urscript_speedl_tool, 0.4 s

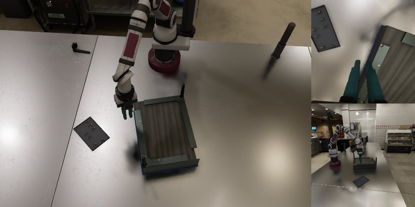R -117 974 566, -2 100 -7, 92 4 38, 13. Camera 1108, 0 84 54, 100 0 0

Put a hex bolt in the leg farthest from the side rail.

speedl(in_tool([0.031, -0.089, 0.048, 0.08, -0.04, 0.69]), a=5)
rq_move(215)
